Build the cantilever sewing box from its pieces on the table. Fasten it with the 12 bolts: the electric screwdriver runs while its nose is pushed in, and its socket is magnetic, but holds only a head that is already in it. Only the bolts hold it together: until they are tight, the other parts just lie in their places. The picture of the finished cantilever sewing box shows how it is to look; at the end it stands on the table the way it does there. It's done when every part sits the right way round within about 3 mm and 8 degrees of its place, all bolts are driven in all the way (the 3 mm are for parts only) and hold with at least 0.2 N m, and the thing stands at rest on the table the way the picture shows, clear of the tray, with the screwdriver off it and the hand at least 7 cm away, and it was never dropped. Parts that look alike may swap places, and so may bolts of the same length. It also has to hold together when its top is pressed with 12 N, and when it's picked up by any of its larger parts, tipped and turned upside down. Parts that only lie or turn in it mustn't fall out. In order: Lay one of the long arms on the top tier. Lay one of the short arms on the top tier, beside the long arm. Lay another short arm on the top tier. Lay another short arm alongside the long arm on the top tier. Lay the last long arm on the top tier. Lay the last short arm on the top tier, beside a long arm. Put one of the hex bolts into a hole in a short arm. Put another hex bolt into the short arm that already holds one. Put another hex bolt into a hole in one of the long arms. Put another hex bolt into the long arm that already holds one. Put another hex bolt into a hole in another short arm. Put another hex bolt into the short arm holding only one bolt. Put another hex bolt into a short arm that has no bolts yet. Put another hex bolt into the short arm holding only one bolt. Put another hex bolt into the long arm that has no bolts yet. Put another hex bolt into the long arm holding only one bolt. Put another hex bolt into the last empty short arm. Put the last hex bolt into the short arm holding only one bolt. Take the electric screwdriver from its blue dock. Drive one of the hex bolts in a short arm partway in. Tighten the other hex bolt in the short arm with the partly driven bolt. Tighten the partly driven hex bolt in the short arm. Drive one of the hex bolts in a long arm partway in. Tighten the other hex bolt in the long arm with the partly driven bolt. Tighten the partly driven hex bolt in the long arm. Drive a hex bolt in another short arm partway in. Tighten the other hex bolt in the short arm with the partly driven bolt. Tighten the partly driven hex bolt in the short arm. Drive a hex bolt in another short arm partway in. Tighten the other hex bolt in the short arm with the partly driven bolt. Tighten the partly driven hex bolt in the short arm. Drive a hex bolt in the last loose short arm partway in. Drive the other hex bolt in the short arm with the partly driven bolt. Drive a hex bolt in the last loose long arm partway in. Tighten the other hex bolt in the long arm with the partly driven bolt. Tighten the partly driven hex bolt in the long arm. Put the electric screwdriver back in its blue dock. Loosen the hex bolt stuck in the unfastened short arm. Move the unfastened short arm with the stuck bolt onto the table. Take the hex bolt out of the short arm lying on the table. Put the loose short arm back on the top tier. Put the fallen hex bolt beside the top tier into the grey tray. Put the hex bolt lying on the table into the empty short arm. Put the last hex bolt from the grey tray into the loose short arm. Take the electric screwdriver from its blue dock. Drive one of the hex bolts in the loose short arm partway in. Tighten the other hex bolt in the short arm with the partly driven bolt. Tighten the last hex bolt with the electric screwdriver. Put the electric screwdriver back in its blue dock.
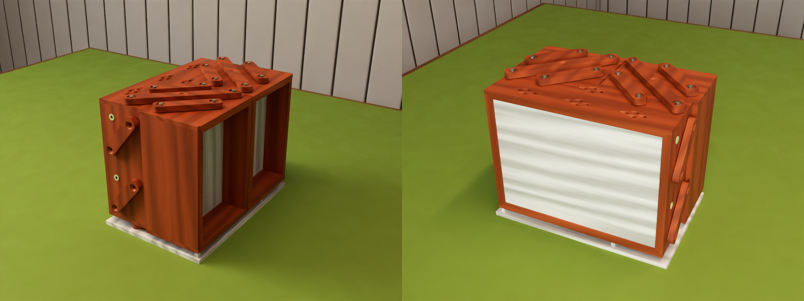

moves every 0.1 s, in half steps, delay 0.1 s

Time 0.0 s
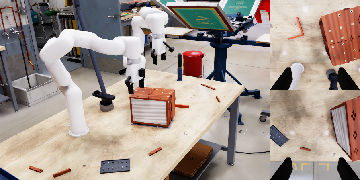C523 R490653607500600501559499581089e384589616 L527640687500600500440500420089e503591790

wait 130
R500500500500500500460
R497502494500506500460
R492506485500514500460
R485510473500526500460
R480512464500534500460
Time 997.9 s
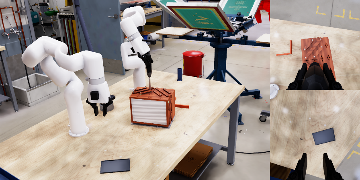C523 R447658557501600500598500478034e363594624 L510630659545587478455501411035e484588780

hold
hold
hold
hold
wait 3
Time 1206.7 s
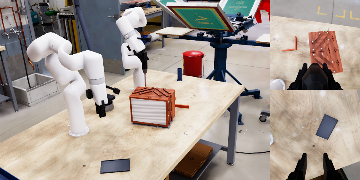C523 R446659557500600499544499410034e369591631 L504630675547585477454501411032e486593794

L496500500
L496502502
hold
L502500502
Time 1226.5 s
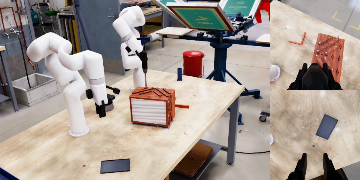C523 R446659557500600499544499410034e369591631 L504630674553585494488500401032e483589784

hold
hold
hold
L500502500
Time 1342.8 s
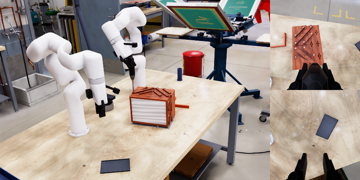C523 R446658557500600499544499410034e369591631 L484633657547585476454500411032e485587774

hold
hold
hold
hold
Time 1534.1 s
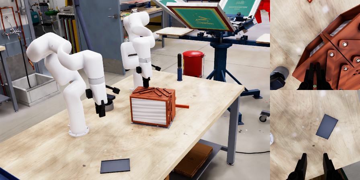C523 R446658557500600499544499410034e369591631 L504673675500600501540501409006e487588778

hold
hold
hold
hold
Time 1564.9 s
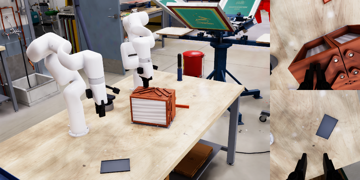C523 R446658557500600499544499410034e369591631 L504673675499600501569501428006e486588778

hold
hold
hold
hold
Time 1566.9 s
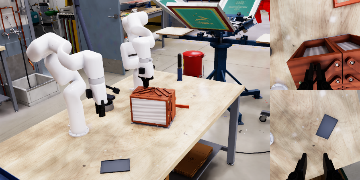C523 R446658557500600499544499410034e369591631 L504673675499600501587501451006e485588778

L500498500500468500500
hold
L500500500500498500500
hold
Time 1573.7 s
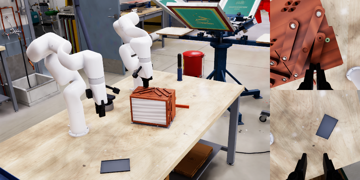C523 R446658557500600499544499410034e369591631 L504673676500600499426501568006e468591775

hold
hold
hold
hold
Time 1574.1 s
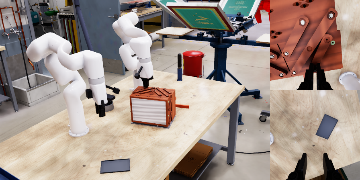C523 R446658557500600499544499410034e369591631 L504673676500600500417500556006e467591774

L500500500500490500500
L500500500500474500500
L500500500500462500500
L500500500500456500500
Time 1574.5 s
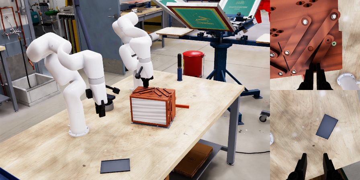C523 R446658557500600499544499410034e369591631 L504673676500600500413500550006e467592774

L500500500500454500500
L500500500500454500500
L498502500500466500500
L498502500500482500500
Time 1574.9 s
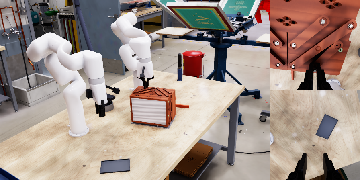C523 R446658557500600499544499410034e369591631 L504673676500600500402500520006e464593773

hold
hold
hold
L498502500500494500500
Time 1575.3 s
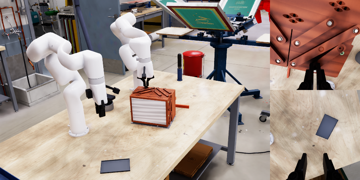C523 R446658557500600499544499410034e369591631 L504673676501600500401501512006e463593773

L500500500500478500500
L500500500500464500500
L500500502500456500500
L500500502500456502500
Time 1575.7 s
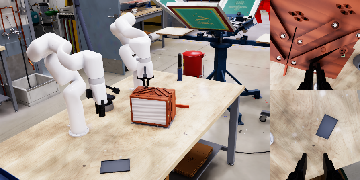C523 R446658557500600499544499410034e369591631 L504673676501600500400501499006e462593772

L500500500500456502500
L502500500502462500500
L500500500500476500500
hold
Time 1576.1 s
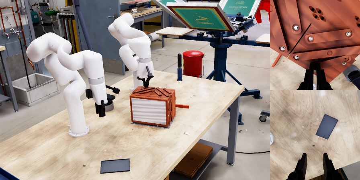C523 R446658557500600499544499410034e369591631 L504673676500600500405501470006e459595771

hold
hold
L500500500500500500514
L500500500500500500507
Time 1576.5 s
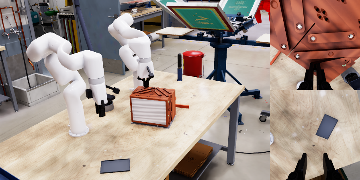C523 R446658557500600499544499410034e369591631 L504673676500600500406500466006e459595771

hold
hold
hold
hold
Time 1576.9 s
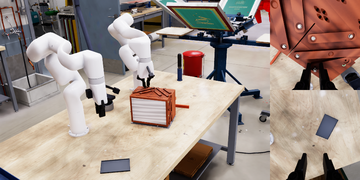C523 R446658557500600499544499410034e369591631 L504673676500600500406500466013e459595771

hold
hold
hold
hold
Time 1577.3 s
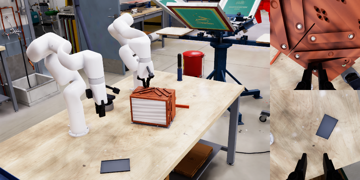C523 R446658557500600499544499410034e369591631 L504673676500600500406500466013e459595771

hold
hold
hold
hold
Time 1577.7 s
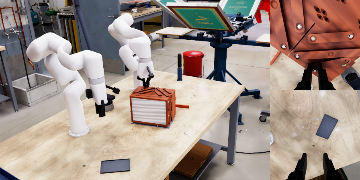C523 R446658557500600499544499410034e369591631 L504673676500600500406500466013e459595771

hold
hold
hold
L500500500500502500500
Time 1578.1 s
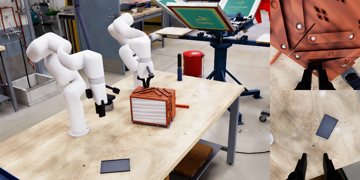C523 R446658557500600499544499410034e369591631 L504673676500600500406500466013e459595771

L500500500500522500500
L500500500500544500500
L500500500500558500500
L500500500500562500500
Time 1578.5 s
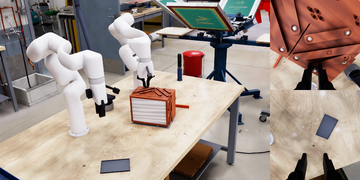C523 R446658557500600499544499410034e369591631 L504673676500600500402500481013e460594772

L498500500500562500500
L498500500500562500500
L500500500500560500500
L502500500500560500500
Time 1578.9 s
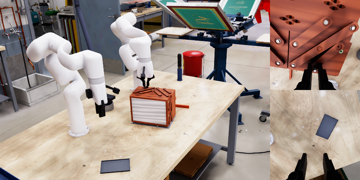C523 R446658557500600499544499410034e369591631 L504673676500600500403500524013e464593773

L500502500500562500500
L498500500500562500500
L500500500500562500500
L500500500500560500500
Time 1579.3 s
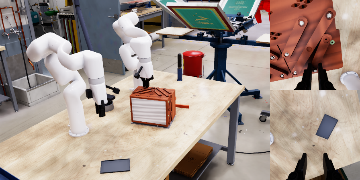C523 R446658557500600499544499410034e369591631 L504673676500600499423500563013e468591774

L500500500500560502500
L498500500500560500500
L500500500500562500500
L500500500500560500500
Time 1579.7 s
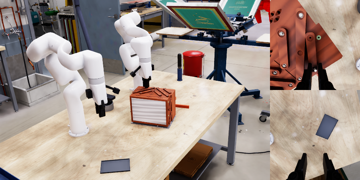C523 R446658557500600499544499410034e369591631 L504673676499600499456500590013e471590775

L502500500500560500500
L500500500500560500500
L500500500500560500500
L502500500500560500500
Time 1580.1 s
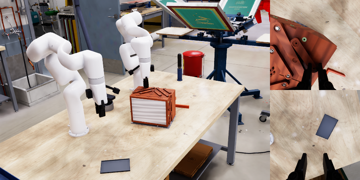C523 R446658557500600499544499410034e369591631 L504673676499600499499501600013e474590776

L500500500500562500500
L500500500500560500500
L500500500500562500500
L500500500500560500500
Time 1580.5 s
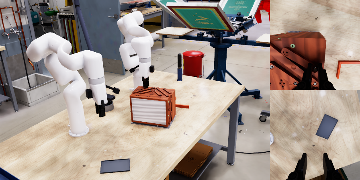C523 R446658557500600499544499410034e369591631 L505673676499600500541501591013e477589776

L500500500500560502500
L498500500500560500500
L500500500500560500500
L498500500500562500500
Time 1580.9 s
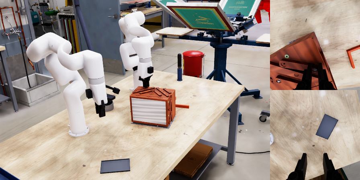C523 R446658557500600499544499410034e369591631 L505673676499600500575501566013e479589777

L502500500500560500500
L500500500500562500500
L502500500502560500500
L500500500500562500500
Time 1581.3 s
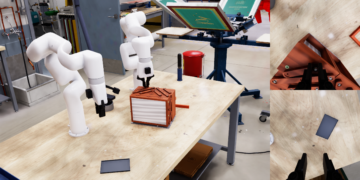C523 R446658557500600499544499410034e369591631 L505673676499600500596501527013e481588777

L498500498500562500500
L500500500500560500500
L500500500500560500500
L500500500500560500500
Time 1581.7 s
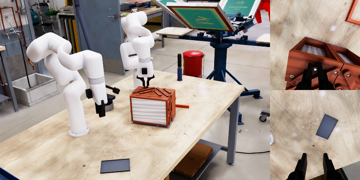C523 R446658557500600499544499410034e369591631 L504673675499600501599501484013e483588777

L500500500500562500500
L500500498500562500500
L502500500500558500500
L500500500500538502500
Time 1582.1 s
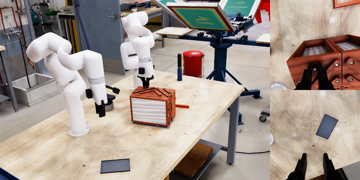C523 R446658557500600499544499410034e369591631 L505673675500600501583501444013e485588778

L500500500500516502500
L500500500
hold
hold
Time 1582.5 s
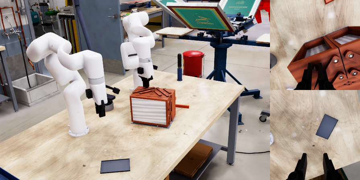C523 R446658557500600499544499410034e369591631 L504673675499600501571501430013e486588778

hold
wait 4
L500500500500500500487
hold
hold
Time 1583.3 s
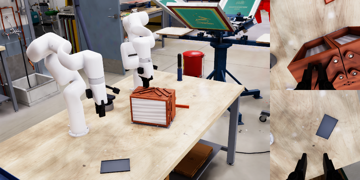C523 R446658557500600499544499410034e369591631 L505673675499600501572501430013e486588778

hold
hold
hold
L500498500
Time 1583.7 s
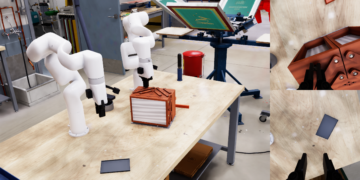C523 R446658557500600499544499410034e369591631 L504673676499600501572502430006e486588778

hold
hold
hold
hold
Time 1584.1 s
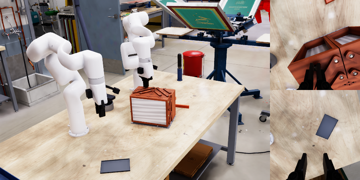C523 R446658557500600499544499410034e369591631 L504673676499600501572501430006e486588778

L500500500
hold
hold
hold
